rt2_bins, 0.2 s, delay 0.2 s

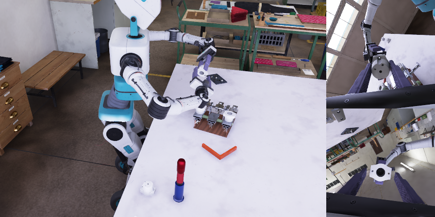R 445 -79 287, 16 98 9, -81 8 59, 83. L 450 -48 291, -30 -91 -29, -51 41 -75, 52. Base. Camera 127 -1575 1041, 6 83 -55, 100 -5 2

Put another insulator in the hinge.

0 128 131 128 128 128 128 89 128 128 128 128 128 128 170 128 128 128
